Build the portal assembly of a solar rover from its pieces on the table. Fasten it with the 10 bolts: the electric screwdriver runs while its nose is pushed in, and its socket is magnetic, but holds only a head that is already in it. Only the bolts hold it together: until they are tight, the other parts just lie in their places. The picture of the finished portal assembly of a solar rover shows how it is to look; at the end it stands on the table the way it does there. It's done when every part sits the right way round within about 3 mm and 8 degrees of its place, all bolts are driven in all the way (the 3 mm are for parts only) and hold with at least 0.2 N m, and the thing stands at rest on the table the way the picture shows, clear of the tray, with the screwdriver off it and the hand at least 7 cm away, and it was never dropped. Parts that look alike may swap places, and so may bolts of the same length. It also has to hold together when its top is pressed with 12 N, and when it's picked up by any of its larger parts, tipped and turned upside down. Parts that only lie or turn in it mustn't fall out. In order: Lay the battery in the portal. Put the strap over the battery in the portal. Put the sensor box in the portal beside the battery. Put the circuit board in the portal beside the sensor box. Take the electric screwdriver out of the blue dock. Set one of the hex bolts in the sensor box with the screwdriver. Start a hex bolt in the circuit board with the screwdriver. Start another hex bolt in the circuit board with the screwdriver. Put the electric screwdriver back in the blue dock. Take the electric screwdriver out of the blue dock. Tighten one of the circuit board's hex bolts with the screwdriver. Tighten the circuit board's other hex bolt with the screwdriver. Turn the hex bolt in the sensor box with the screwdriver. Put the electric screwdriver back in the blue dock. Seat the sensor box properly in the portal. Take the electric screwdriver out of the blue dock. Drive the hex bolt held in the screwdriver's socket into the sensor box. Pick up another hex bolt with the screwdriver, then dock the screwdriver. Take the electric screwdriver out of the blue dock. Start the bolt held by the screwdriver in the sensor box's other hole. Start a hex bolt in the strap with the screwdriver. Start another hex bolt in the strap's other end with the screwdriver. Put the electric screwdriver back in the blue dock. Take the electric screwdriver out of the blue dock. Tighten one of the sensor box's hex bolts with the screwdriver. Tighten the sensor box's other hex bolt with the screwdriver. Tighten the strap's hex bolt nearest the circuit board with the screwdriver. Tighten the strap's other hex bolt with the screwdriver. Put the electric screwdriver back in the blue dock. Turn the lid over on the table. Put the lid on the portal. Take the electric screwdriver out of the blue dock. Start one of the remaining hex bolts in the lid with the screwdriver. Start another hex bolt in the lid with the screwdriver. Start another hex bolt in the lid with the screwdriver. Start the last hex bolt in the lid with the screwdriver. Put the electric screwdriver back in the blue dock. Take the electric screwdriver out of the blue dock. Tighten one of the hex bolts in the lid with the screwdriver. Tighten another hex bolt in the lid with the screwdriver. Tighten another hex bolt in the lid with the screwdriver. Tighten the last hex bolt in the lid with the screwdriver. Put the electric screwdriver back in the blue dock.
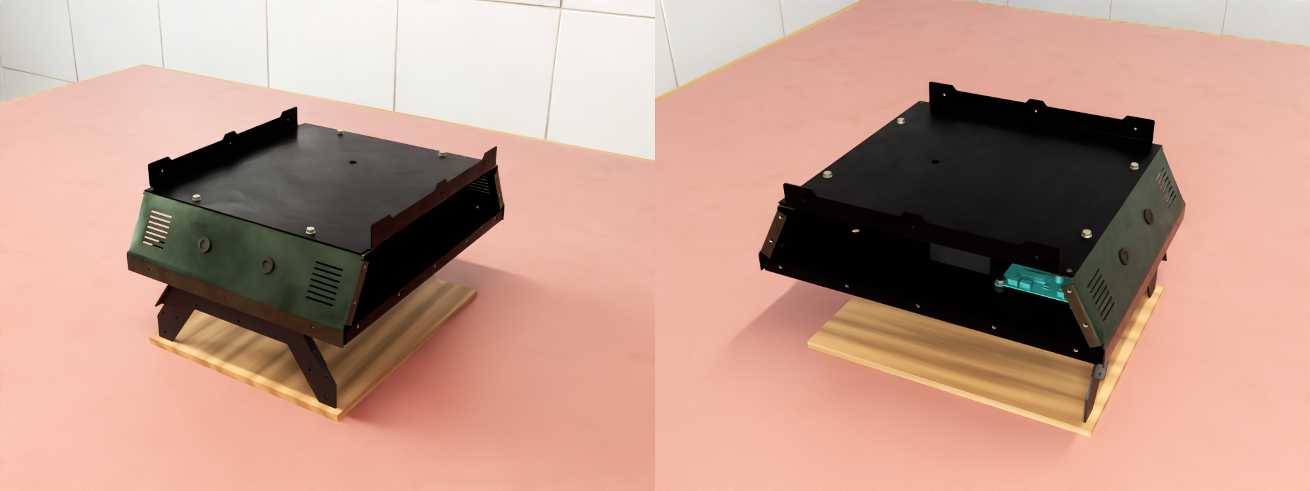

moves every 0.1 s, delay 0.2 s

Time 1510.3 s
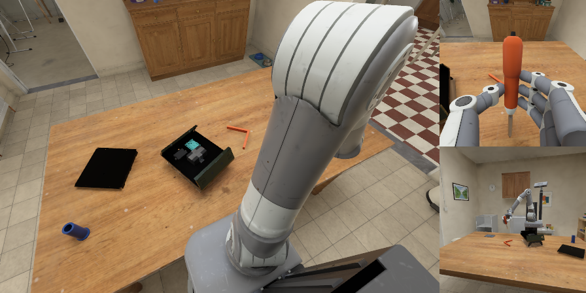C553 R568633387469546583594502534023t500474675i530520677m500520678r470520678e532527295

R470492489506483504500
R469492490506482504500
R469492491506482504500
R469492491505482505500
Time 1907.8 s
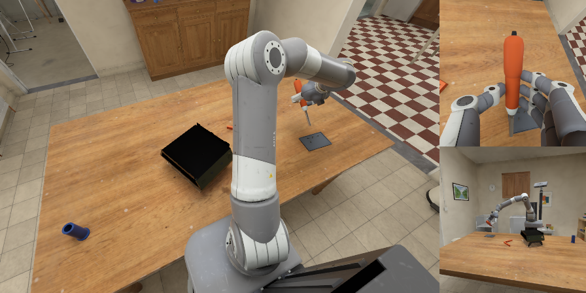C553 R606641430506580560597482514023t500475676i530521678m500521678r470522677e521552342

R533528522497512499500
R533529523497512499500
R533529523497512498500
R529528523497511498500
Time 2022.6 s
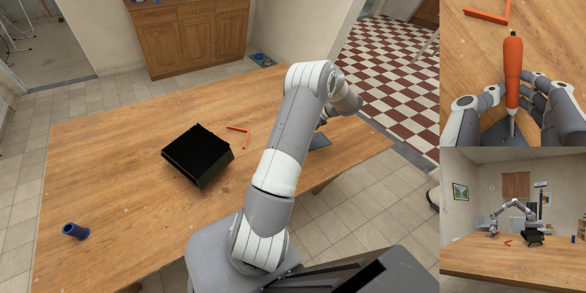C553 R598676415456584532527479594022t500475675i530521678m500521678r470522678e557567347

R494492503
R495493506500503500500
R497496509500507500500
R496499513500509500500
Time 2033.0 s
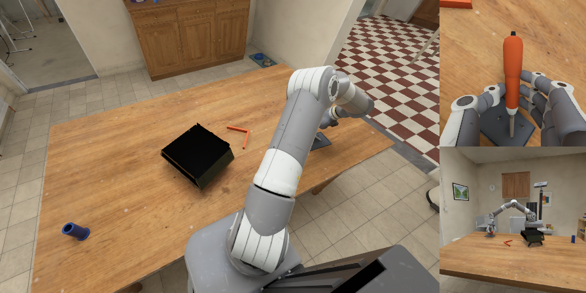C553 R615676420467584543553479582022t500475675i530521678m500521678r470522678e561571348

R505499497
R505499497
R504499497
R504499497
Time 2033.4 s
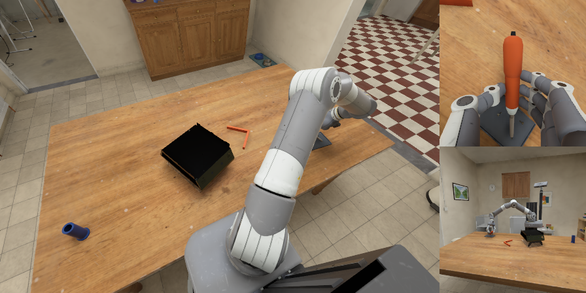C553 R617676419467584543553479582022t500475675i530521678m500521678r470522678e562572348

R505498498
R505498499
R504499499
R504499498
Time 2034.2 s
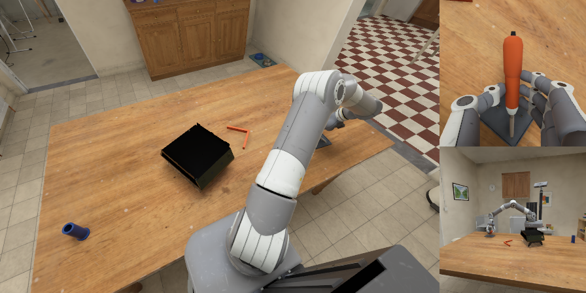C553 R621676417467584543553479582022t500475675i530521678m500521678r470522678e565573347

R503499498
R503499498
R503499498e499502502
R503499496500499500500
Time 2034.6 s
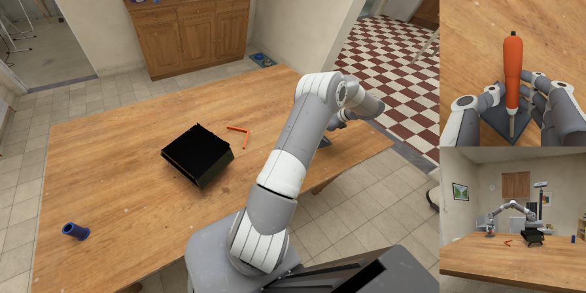C553 R623676417467584543553479582022t500475675i530521678m500521678r470522678e566574347

R502499496500497500500
R501499494500496500500
R501499494500496500500
R500498495500496500500
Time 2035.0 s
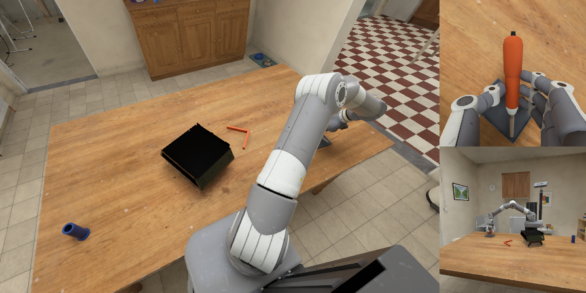C553 R624676415466584542551479583022t500475675i530521678m500521678r470522678e567575347

R500499495500495500500
R499499495500495500500
R499499495500495500500
R499498495500495500500
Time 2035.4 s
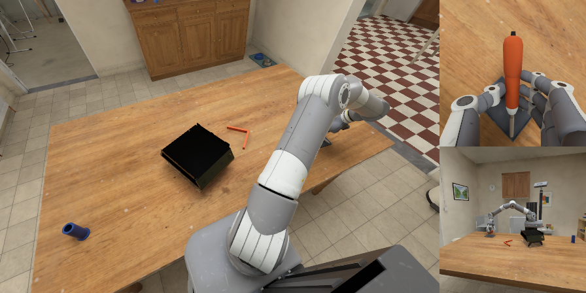C553 R624676413463584540545479587022t500475675i530521678m500521678r470522678e569575346

R500498495500495500500
R501499495500496501500
R500498496500496501500
R495495498
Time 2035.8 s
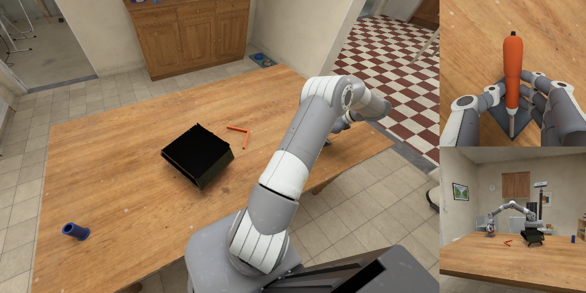C553 R624676411461584537538479590022t500475675i530521678m500521678r470522678e570575346

R490492501
R488493502
R490496502
R494498501
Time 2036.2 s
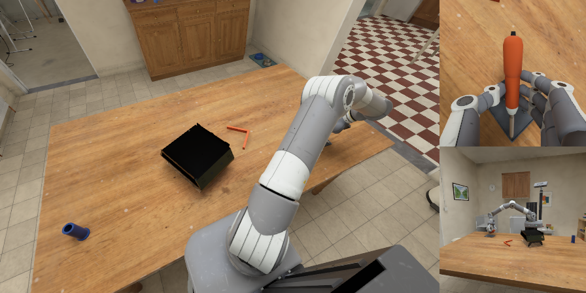C553 R621674410459584535535479591022t500475675i530521678m500521678r470522678e570574345

hold
hold
hold
hold
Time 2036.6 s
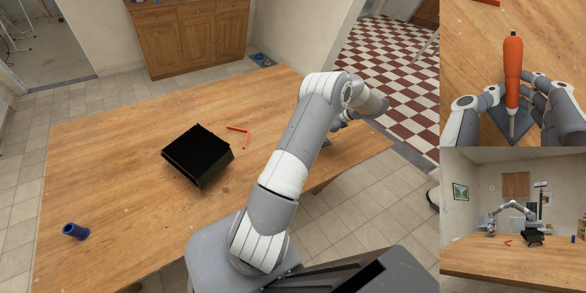C553 R619674411459584535535479591022t500475675i530521678m500521678r470522678e568572345

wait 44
Rr500488496
hold
hold
hold
hold
hold
hold
R500499499500499500500
R502499497498497500500
R503499496496494501500
R504499494495491502500
R505499493494490502500
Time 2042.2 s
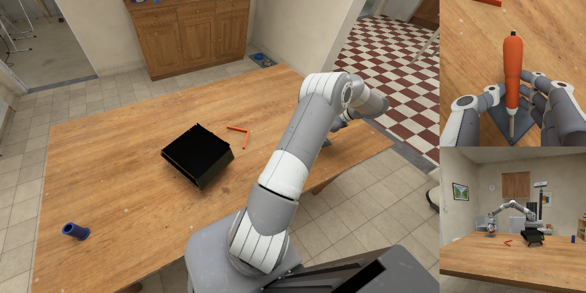C553 R619674410458584533533480592022t500475675i530521678m500521678r470522678e569573345

R505499492494490501500
R504500494495492501500
R504503497497495501500
R505504499498497501500
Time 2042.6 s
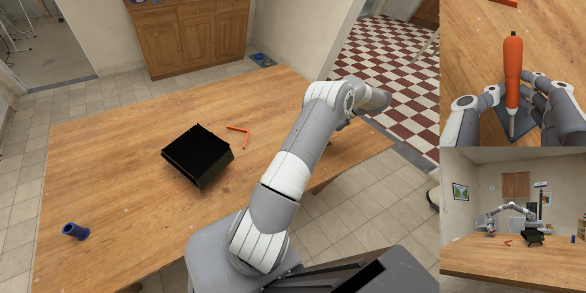C553 R621674407452586519520489597022t500475675i530521678m500521678r470522678e574579346

R507503499
R508502499
R506502499
R504501500
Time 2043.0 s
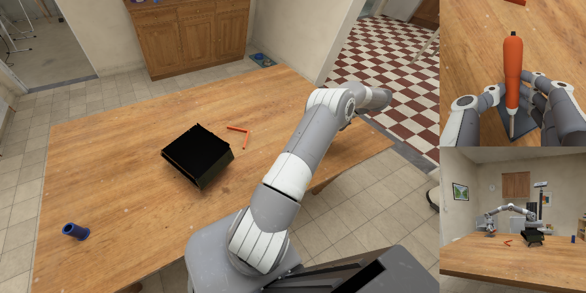C553 R623676406450586513514493599022t500475675i530521678m500521678r470522678e578585346

hold
hold
R502501499
R501500499
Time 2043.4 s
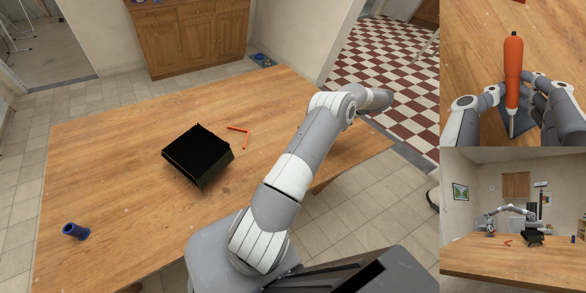C553 R625676407450586514514493599022t500475675i530521678m500521678r470522677e579587346

R498498499
R495495498m500487496
R492492496
R491491493
R494494490
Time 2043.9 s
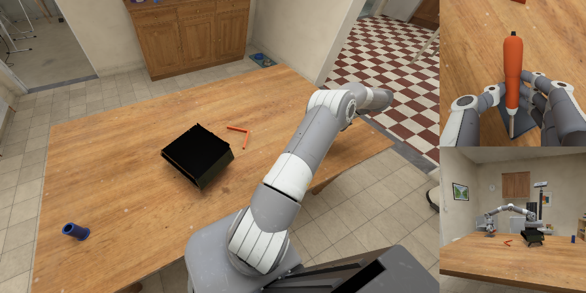C553 R623675406451586514514493599022t500475675i530521678m500521678r470522677e578585346

R498497490
hold
hold
hold
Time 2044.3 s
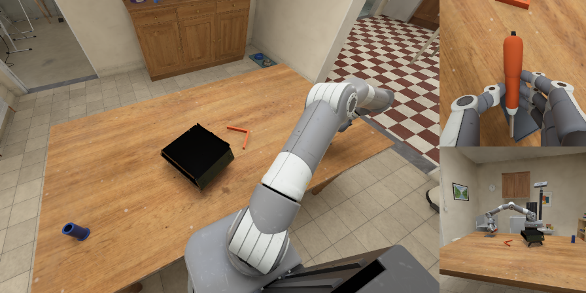C553 R621673402451586514514492599022t500476675i530521678m500521678r470522678e575579345

R500499499
hold
hold
hold
hold
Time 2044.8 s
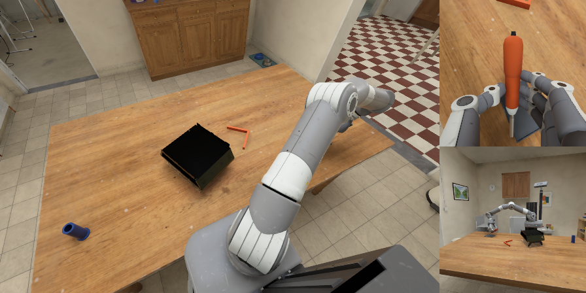C553 R621673402450586514514492599022t500476675i530521678m500521678r470522678e575579345

hold
hold
hold
hold
hold
hold
hold
Ri500487495
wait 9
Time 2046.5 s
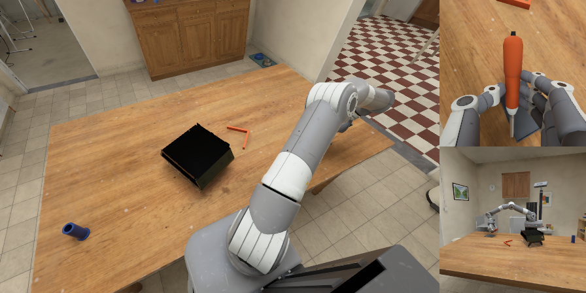C553 R621673402450586514514492599022t500475675i530521678m500521678r470522678e575579345

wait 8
Rm500487495
hold
hold
hold
hold
hold
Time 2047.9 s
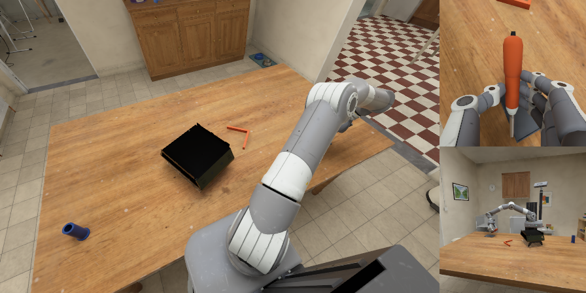C553 R621673402450586514514492599022t500475675i530521678m500521678r470522678e575579345

hold
hold
hold
hold
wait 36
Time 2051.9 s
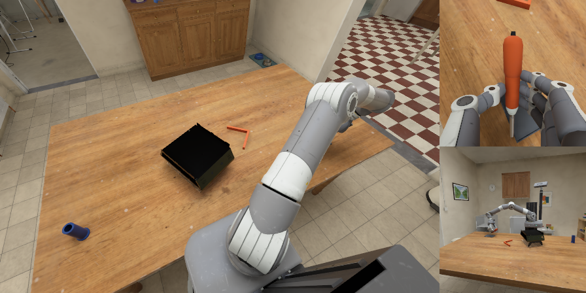C553 R621673402450586514514492599022t500475675i530521678m500521678r470522678e575579345

hold
hold
hold
hold
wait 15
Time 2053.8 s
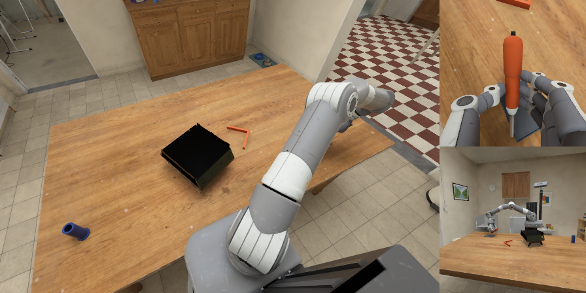C553 R621673402450586514514492599022t500475675i530521678m500521678r470522678e575579345

hold
hold
hold
hold
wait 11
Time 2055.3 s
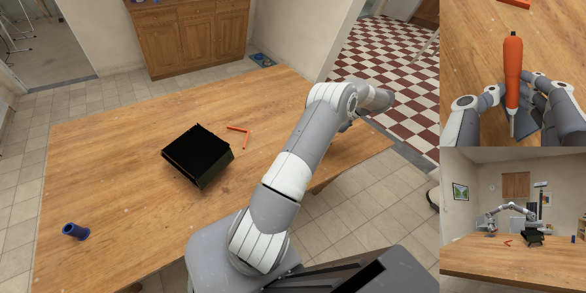C553 R621673402450586514514492599022t500475675i530521678m500521678r470522678e575579345

hold
hold
hold
hold
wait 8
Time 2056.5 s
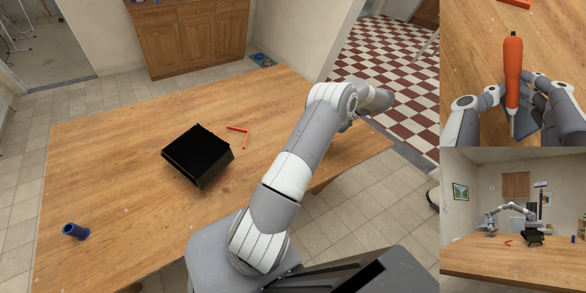C553 R621673402450586514514492599022t500475675i530521678m500521678r470522678e575579345

hold
hold
hold
hold
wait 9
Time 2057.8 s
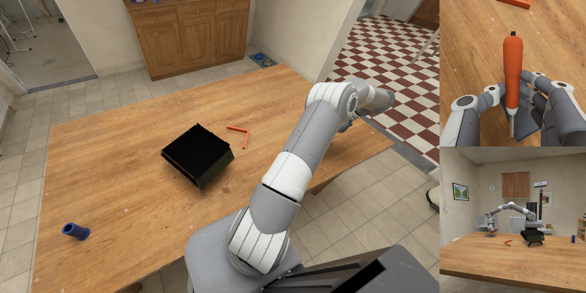C553 R621673402450586514514492599022t500475675i530521678m500521678r470522678e575579345

hold
hold
hold
hold
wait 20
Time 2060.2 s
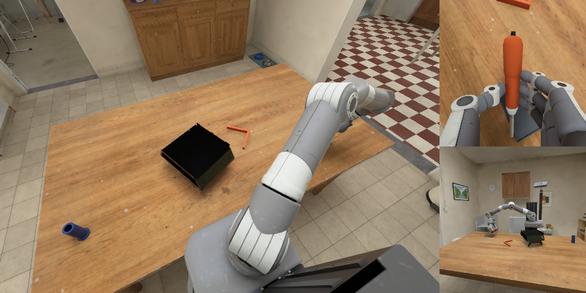C553 R621673402450586514514492599022t500475675i530521678m500521678r470522678e575579345

hold
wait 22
R500493499
R500485499
R494476498500499501500e493489497
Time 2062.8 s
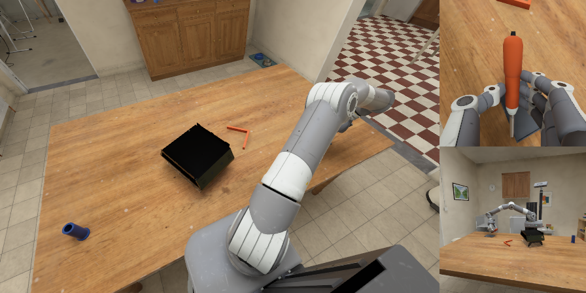C553 R621673402450586514514492599022t500475675i530521678m500521678r470522678e575579345

R486470498500499503500
R476466497500498504500
R467464495500496506500
R463465494500496507500
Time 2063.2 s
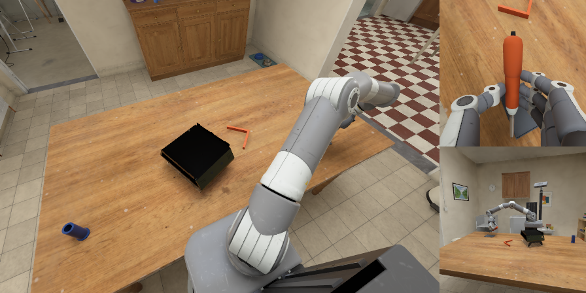C553 R618664401449585514514492599022t500475675i530521678m500521678r470522678e572574343

R463466495500496507500
R462466495499496508500
R461466496499495508500
R459470497499495508500e484484493
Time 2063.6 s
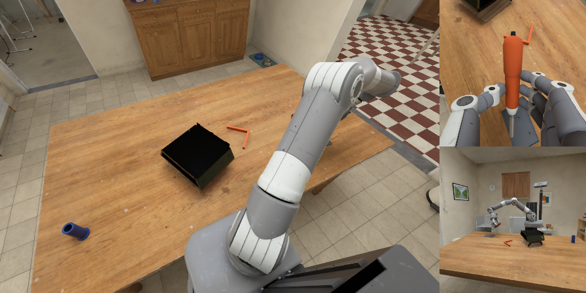C553 R602649399441580512509493599022t500475675i530521678m500521678r470522678e565562339

R458474498499495509500
R456478497499495509500
R457479495498495509500
R455480494498495509500
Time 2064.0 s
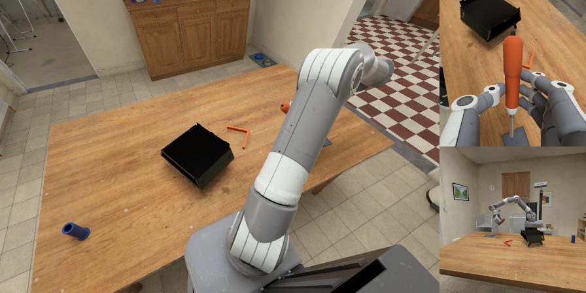C553 R584635398432573507504494600022t500475675i530521678m500521678r470522678e558553334

R454481493499494509500
R454482493499494510500
R454482495498495510500
R452483495497495509500
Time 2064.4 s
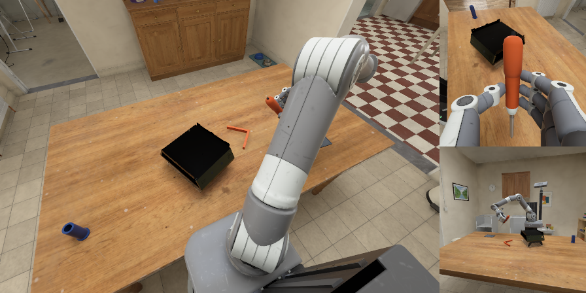C553 R564627395423564500497496600022t500475675i530521678m500521678r470522678e552547330

R450485492498495509500e484491494
R450486492498495510500
R452486495497495509500
R454487496497494509500
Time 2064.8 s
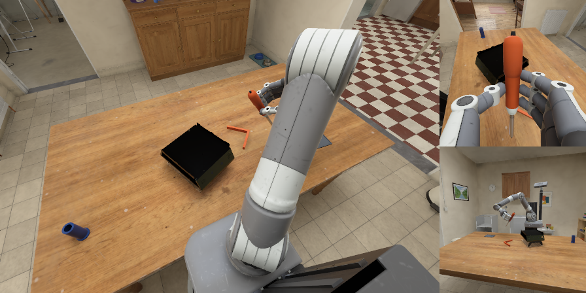C553 R543620392415553493490497599022t500475675i530520678m500521678r470522678e545542326

R453487495497494509500i500488496
R452488494497495509500
R451490493497495509500
R450491494497495509500
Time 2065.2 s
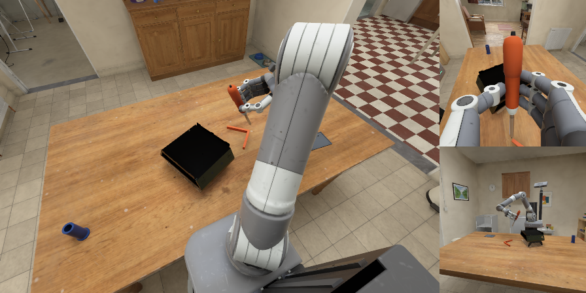C553 R521614389410540483482500598022t500476675i530520678m500521678r470522678e540540324

R450491495497495509500e483500503
R450492494497495509500
R450494494497495509500
R452498493496496508500
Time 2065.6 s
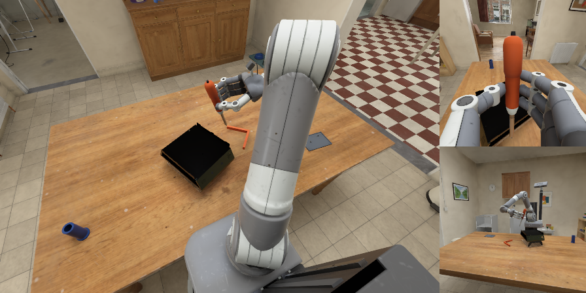C553 R499609386407527475474501597022t500476675i530520678m500521678r470522677e533539324

R453503494496496508500
R453509493496495508500
R453514493496495508500
R454516494496496508500
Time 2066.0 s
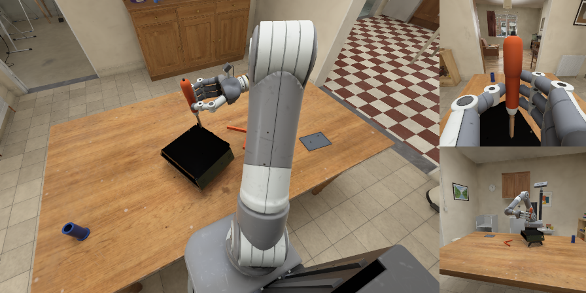C553 R477608383407514467467503594022t500476675i530520678m500521678r470522677e527541327

R455518494496496507500e479516519
R465520495497497505500
R479522497498499503500
R493519499
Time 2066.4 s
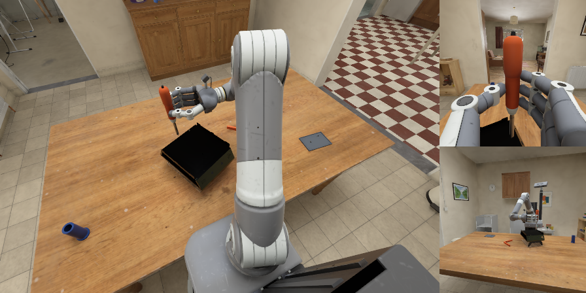C553 R456615380409500459459504591022t500476675i530520678m500521678r470522677e519547336

R499515500
R500509500
hold
R501500500
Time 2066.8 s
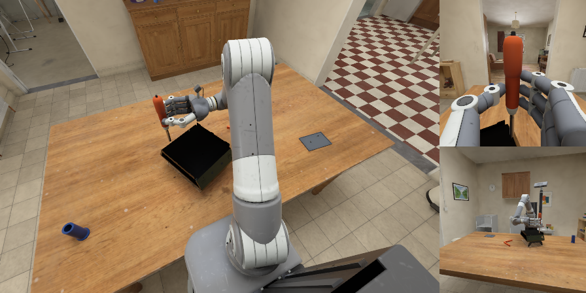C553 R450623379410497458457505590022t500476675i530520678m500521678r470522677e516553341

hold
hold
hold
R500499500
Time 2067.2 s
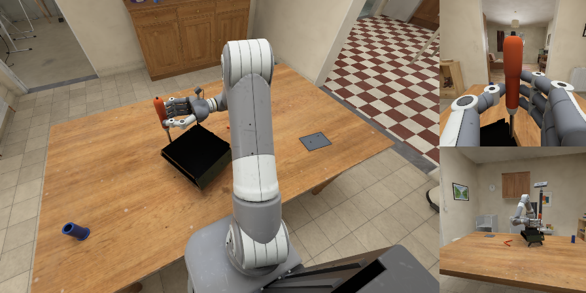C553 R450624379409497458458505591022t500476675i530520678m500521678r470522677e516553342

hold
hold
hold
hold
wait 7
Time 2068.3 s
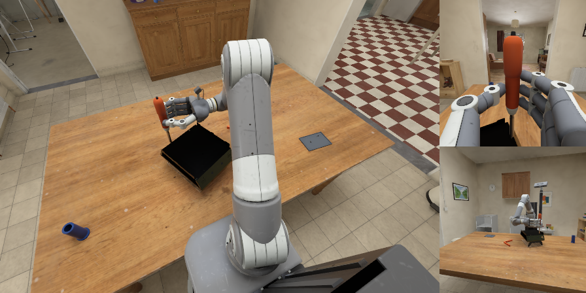C553 R450624379409497458458505591022t500476675i530520678m500521678r470522677e516553342

hold
hold
hold
hold
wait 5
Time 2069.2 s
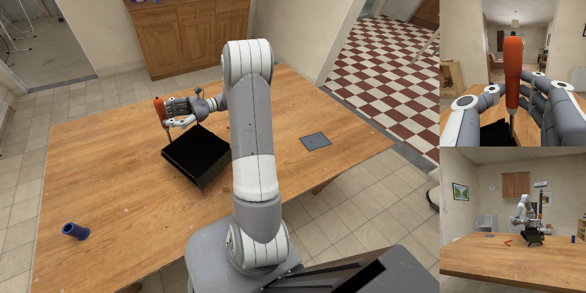C553 R450624379409497458458505591022t500476675i530520678m500521678r470522677e516553342

hold
hold
hold
hold
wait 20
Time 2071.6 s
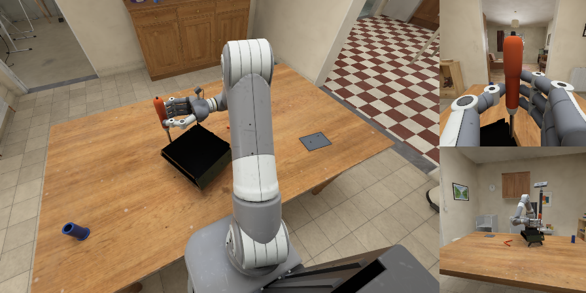C553 R450624379409497458458505591022t500476675i530520678m500521678r470522677e516553342

hold
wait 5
R501500499
R501501499
R501501499
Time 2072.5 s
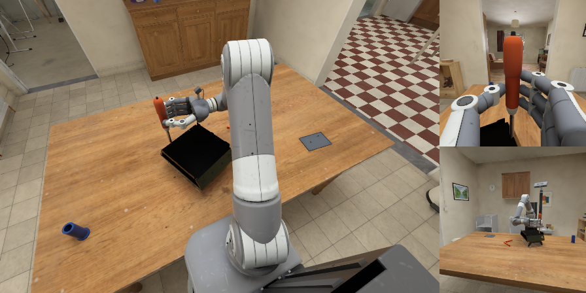C553 R450624379409497458458505591022t500476675i530520678m500521678r470522677e516553342

hold
hold
hold
hold
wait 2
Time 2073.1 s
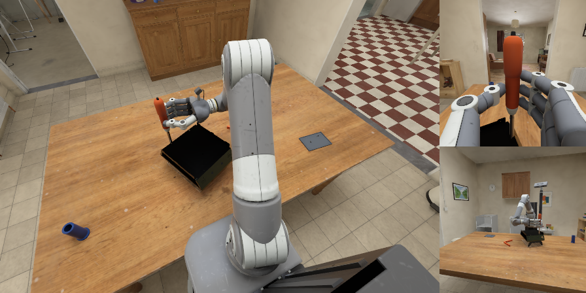C553 R450625379409497458458505591022t500476675i530520678m500521678r470522677e516553342

hold
hold
hold
hold
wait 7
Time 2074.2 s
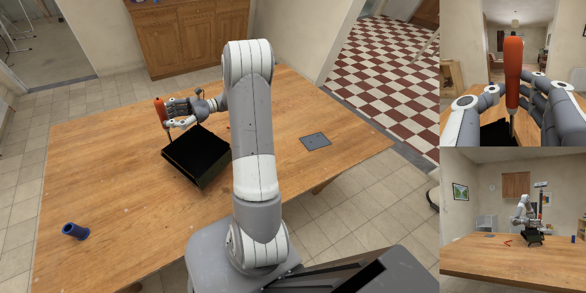C553 R450625379409497458458505591022t500476675i530520678m500521678r470522677e516553342

hold
hold
hold
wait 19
R500501499
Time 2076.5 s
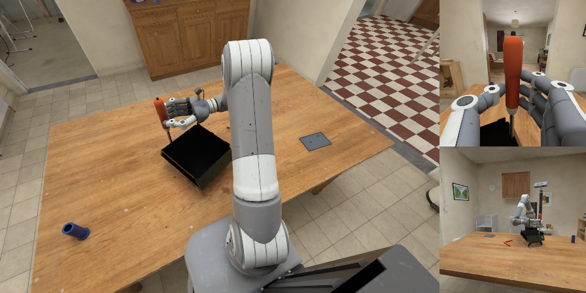C553 R450625379409497458458505591022t500476675i530520678m500521678r470522677e516553342

R498505498
R497506498
hold
Rr500489497
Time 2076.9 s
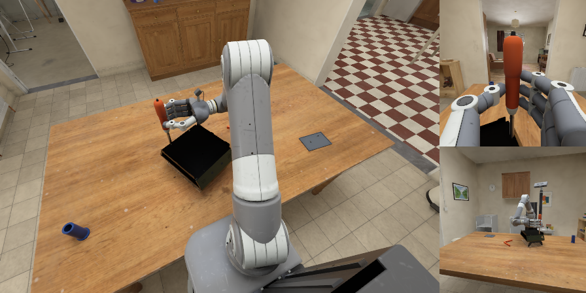C553 R450626379409497458458505591022t500476675i530521678m500521678r470522677e516554343

R500501500
R500501501
hold
hold
hold
